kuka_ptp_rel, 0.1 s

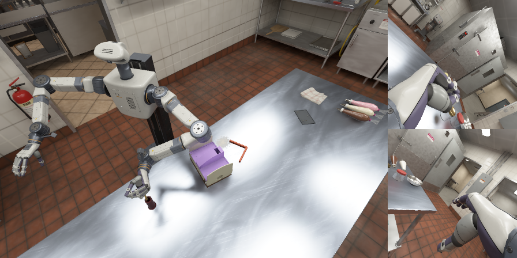R joints 112 67 -126 106 8 -20 92, 658 -299 228, 55 16 -82, 79 22 57, 96, tips 15 -12 123, 21 106 124, 4 106 125, -13 107 121, -28 104 102. L joints 80 64 -103 119 -22 -81 -160, 625 321 275, 96 -28 7, -28 -96 -1, 0, tips 17 -32 122, 21 -40 122, 5 -34 118, -10 -39 75, -21 -37 73. Torso joints 638. Base. Camera 811 750 1075, -60 -28 -75, -35 94 -7

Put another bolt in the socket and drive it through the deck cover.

L: PTP_REL {A1 1.73, A2 -0.17, A3 1.09, A4 -0.57, A5 2.14, A6 2.45, A7 -1.97}
